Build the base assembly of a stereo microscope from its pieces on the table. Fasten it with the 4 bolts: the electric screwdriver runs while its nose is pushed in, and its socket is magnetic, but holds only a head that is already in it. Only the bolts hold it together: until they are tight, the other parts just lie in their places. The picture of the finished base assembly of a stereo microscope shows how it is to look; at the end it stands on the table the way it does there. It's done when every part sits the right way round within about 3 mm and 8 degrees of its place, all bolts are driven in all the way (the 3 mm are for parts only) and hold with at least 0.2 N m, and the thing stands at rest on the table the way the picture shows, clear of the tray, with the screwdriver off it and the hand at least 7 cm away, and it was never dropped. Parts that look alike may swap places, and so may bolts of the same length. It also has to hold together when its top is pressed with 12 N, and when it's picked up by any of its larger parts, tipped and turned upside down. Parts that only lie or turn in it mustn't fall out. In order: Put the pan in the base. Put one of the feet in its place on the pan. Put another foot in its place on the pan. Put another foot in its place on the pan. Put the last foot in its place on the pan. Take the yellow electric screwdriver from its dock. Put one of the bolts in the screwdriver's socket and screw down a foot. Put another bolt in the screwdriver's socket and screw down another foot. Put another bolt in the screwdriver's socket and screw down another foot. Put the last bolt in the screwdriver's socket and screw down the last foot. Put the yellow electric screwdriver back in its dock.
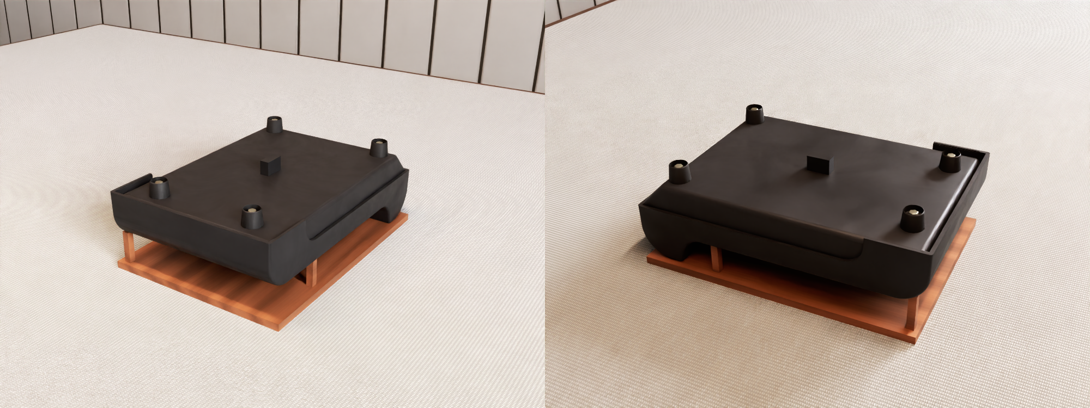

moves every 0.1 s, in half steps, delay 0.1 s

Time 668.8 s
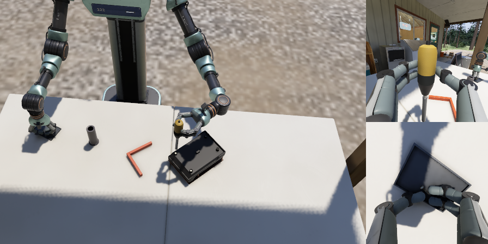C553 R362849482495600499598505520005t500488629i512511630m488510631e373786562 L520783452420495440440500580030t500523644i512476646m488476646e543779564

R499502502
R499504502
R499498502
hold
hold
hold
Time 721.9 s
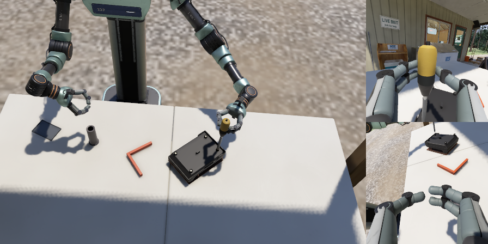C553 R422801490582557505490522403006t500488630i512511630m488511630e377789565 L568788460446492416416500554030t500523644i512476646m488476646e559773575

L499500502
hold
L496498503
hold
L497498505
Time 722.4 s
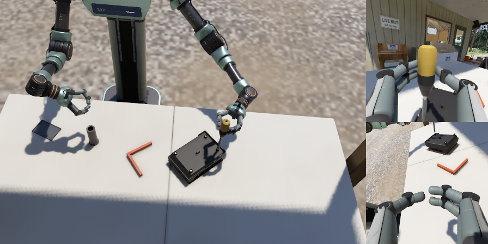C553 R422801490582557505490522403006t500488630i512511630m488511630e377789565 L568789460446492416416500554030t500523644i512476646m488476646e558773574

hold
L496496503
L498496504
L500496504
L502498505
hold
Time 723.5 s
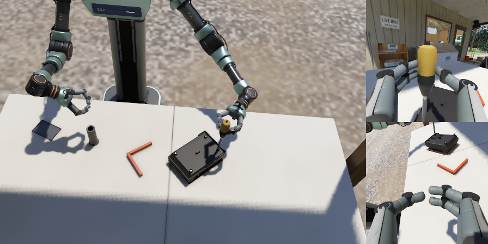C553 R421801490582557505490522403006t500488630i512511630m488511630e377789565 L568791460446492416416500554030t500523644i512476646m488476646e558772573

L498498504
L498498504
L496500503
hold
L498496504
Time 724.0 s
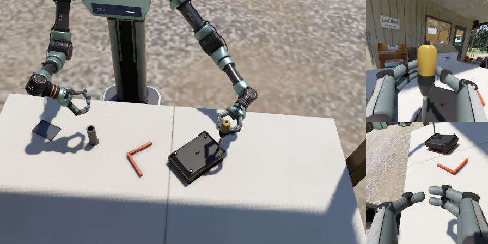C553 R421801490582557505490522403006t500488630i512511630m488511630e377789565 L568791460446491416416500554030t500523644i512476646m488476646e558772573

hold
hold
L496496503
hold
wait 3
L497500501
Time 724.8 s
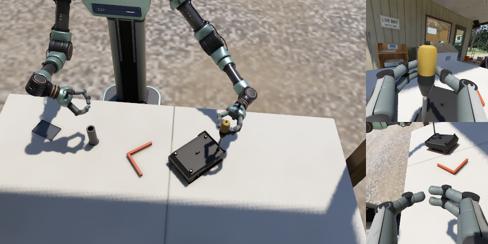C553 R421801490582557505490522403006t500488630i512511630m488511630e377789565 L568791460446492416416500554030t500523644i512476646m488476646e558773573

L497504501
L496506503
L498506504501500498500
hold
L498506504
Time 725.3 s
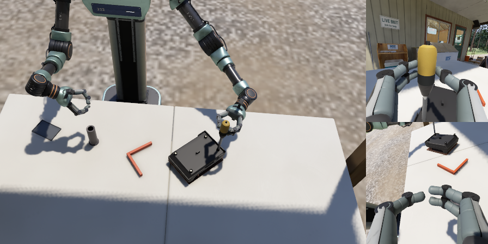C553 R421801490582557504490522403006t500488630i512511630m488511630e377789565 L568792460446492416416501554030t500523644i512476646m488476646e557772572

hold
L498506504
hold
L499508502
hold
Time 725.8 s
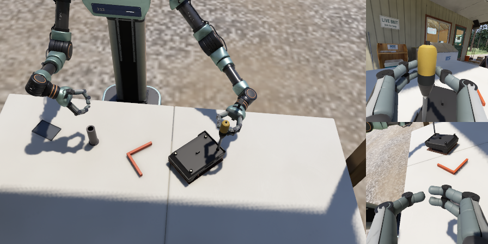C553 R421801490582557504490522403006t500488630i512511630m488511630e377789565 L568792460446492416416501554030t500523644i512476646m488476646e557772572

hold
L500506504
L500508504
hold
hold
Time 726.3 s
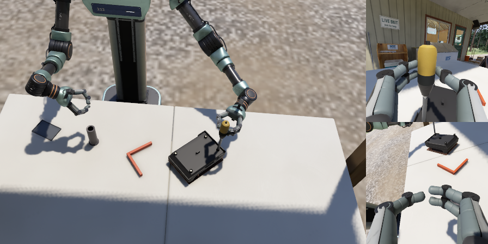C553 R421801490582557504490522403006t500488630i512511630m488511630e377789565 L568792460446491417416501555030t500523644i512476646m488476646e557772571

hold
L500508504
Lt500476490
L498508504
hold
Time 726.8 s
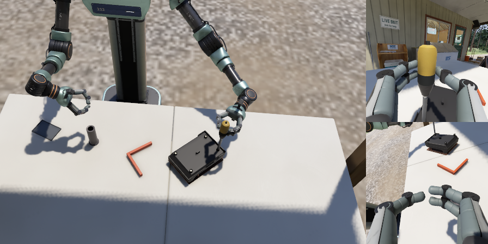C553 R421801490582557504490522403006t500488630i512511630m488511630e377789565 L568793460446491417416501554030t500523644i512476646m488476646e557772571

hold
hold
hold
hold
L501508503
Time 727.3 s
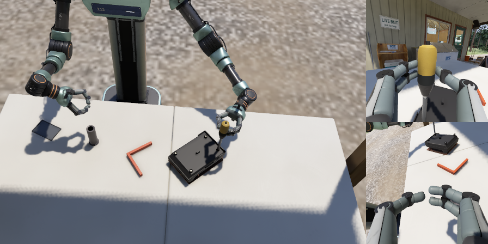C553 R421801490582557504490522403006t500488630i512511630m488511630e377789565 L568793460446491417416501555030t500523644i512476646m488476646e557772571

hold
L498508504
hold
L500508504
hold
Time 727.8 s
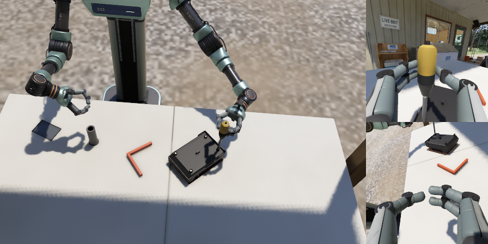C553 R421801490582557504490522403006t500488630i512511630m488511630e377789565 L568793460446491417416501554030t500523644i512476646m488476646e556772570

hold
L498510504
hold
L500508504
hold
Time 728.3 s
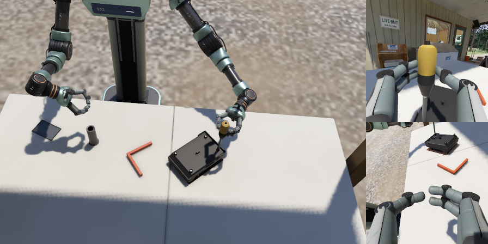C553 R421801490582557504490522403006t500488630i512511630m488511630e377789565 L568793460446491417416501554030t500523644i512476646m488476646e556772570

hold
hold
L500510504
hold
L498508504
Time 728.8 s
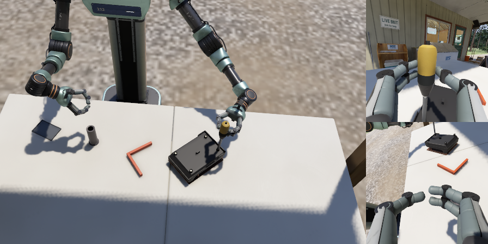C553 R421801490582557504490522403006t500488630i512511630m488511630e377789565 L568793460446491417416501554030t500523644i512476646m488476646e556772570

hold
hold
hold
L500508504
hold
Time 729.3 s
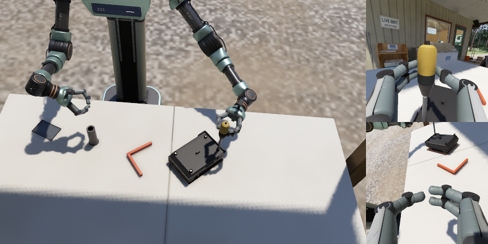C553 R421801490582557504490522403006t500488630i512511630m488511630e377789565 L568793460446491416416501554030t500523644i512476646m488476646e556772570

hold
hold
L498510504
hold
L500508504
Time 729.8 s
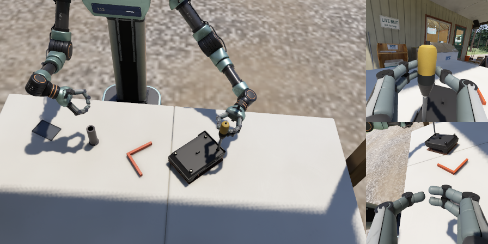C553 R421801490582557504490522403006t500488630i512511630m488511630e377789565 L568794460446491417416501554030t500523644i512476646m488476646e556772570

hold
hold
hold
L499508502
hold
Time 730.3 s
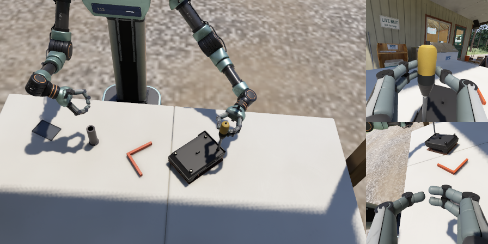C553 R421801490582557504490522403006t500488630i512511630m488511630e377789565 L568794460446491417416501554030t500523644i512476646m488476646e556772570

L498508504
hold
hold
hold
hold
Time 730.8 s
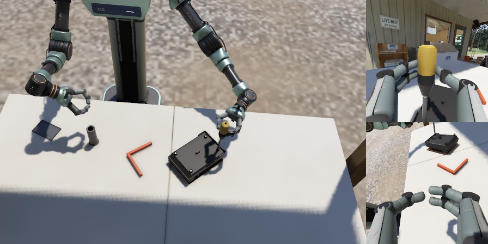C553 R421801490582557504490522403006t500488630i512511630m488511630e377789565 L568794460446491417416501554030t500523644i512476646m488476646e556772570

hold
hold
hold
L500508504
hold
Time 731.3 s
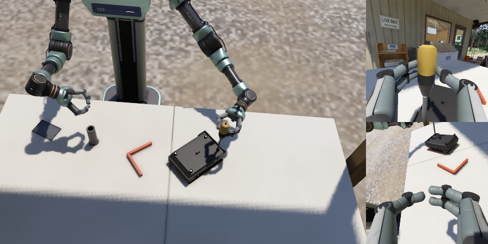C553 R421801490582557504490522403006t500488630i512511630m488511630e377789565 L568794460446491417416501555030t500523644i512476646m488476646e556772570

hold
hold
hold
Li500517494m500518494
Lt500474488i500516495m500517495
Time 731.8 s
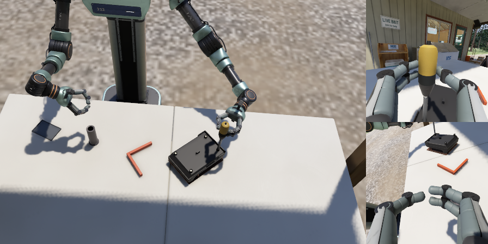C553 R421801490582557504490522403006t500488630i512511630m488511630e377789565 L568794460446491416416501554031t500525645i512478645m488477645e556772570

Lt500473488i500515496
Li500517495
L498508504t500476490m500519494
Li500519494
hold
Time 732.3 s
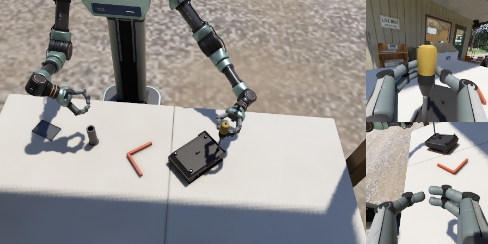C553 R421801490582557504490522403006t500488630i512511630m488511630e377789565 L568794460446491416416501554030t500523644i512476646m488476646e556772569

hold
hold
hold
hold
hold
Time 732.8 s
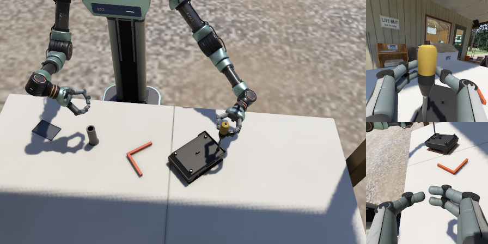C553 R421801490582557504490522403006t500488630i512511630m488511630e377789565 L568794460446491417416501554030t500523644i512476646m488476646e556772569

hold
hold
L500502504
L498498504
L492498503504500493500
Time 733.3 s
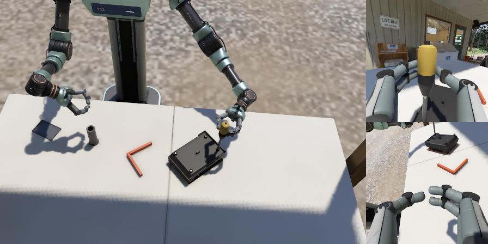C553 R421801490582557504490522403006t500488630i512511630m488511630e377789565 L568794460446492416416501554030t500523644i512476646m488476646e556772570

L484500501504500487500
L476500499504500482500
L471500499503500479500
L471500499503500479500
L472502498503500479500
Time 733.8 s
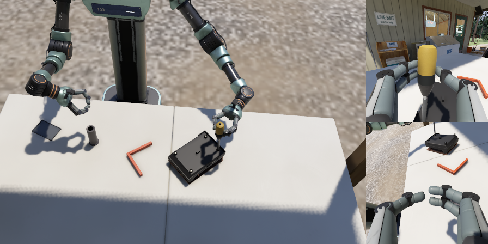C553 R421801490582557505490522403006t500488630i512511630m488511630e377789565 L563794459445502416417511555030t500523644i512476646m488476646e558774576

L477500497504500482500
L480500499503500486500
L488500501503500490500
L493498501
L497496501
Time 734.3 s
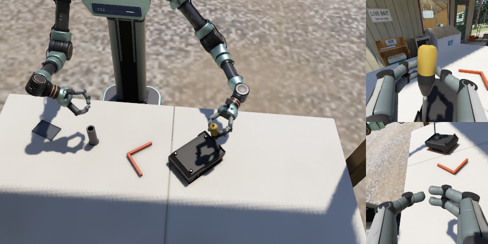C553 R421801490582557505490522403006t500488630i512511630m488511630e377789565 L558794458446511416419520555030t500523644i512476646m488476646e559775580

L501494503499500502500
L507488504497500505500
L513484506497500510500
L517480506497500514500
L516482508497500514500
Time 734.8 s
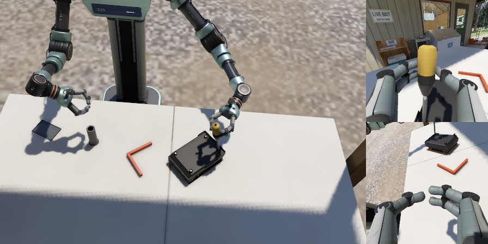C553 R422801490582557505490522403006t500488630i512511630m488511630e377789565 L561793458446507416418516555030t500523644i512476646m488476646e560774580

L508488506496500509500
hold
hold
hold
hold
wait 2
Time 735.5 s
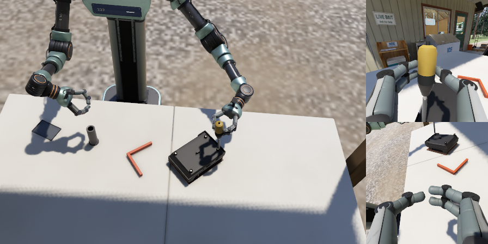C553 R422801490582557505490522403006t500488630i512511630m488511630e377789565 L563791459445503416417512555030t500523644i512476646m488476646e560774578

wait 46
R496498503 L500492504499500502500
R493496505 L505484504499500506500
R485492508t500498500i500502500m500502500 L499474506498502513500
R474490512 L481464511497506516500
R466488515t500497500i500503500m500504500 L454462513497512514500
R461488516 L422472513497516510500
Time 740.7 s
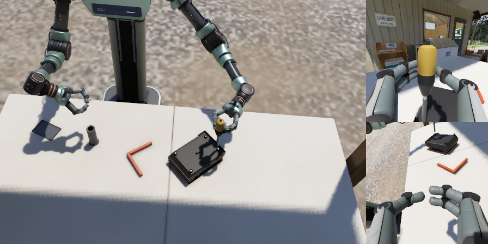C553 R419800491582557504490522403008t500487630i512512630m488512630e375789565 L562787460444497417417506556030t500523644i512476646m488476646e560773579

R458486517t500497500i500504500m500504500 L403484512499518506500
R459486516t500497500 L398488512498518504500
R457486515t500496500i500504500m500504500 L395488513499518502500
R459486516 L397492514499518502500
R461486516t500496500i500503500m500503500 L395492515499520502500
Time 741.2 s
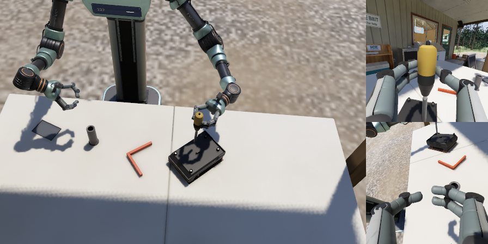C553 R408797495582557504490522403016t500483629i512516630m488516631e365788568 L537783463432493427427501568030t500523644i512476646m488476646e556779582

R464488514 L394492512500520500500
R470490512i500502500m500502500 L392492512500520500500
R480494508 L392492512500520500500
R488496505 L392492512500518500500
L395494513500518500500
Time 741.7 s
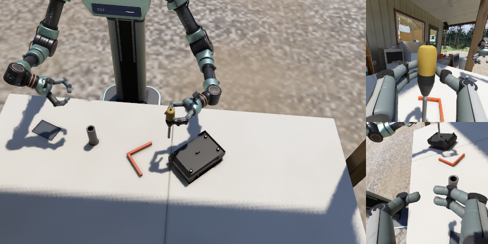C553 R400794497582557504490522403023t500479629i512519630m488520631e358787570 L508782466420492441441501580030t500523644i512476646m488476646e546787580

L396494511500520500500
L395492511500520500500
L395492511500518500500
L399494515501518498500
L398492517501518498500
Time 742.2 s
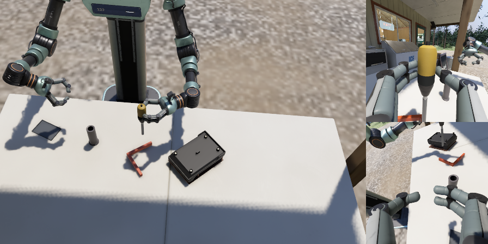C553 R399794497582557505490522403024t500479629i512520630m488520631e357787570 L479781469411492455455500589030t500523644i512476646m488476646e528793575

L396492516500518500500
L396492511500518500500
L397494510500518500500
L398492508500518500500
L398492508500518500500
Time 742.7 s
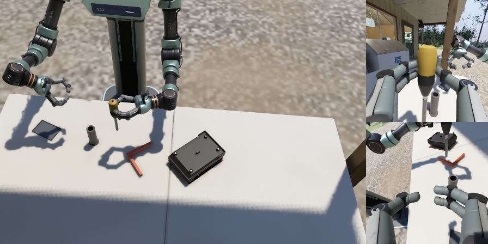C553 R399794497582557505490522403024t500479629i512520630m488520631e357787570 L447780472404493473473500596030t500523644i512476646m488476646e504793567

L404492509500518500500
L414494511500516500500
L434496512500512500500
L457496510500508500500
L479496506
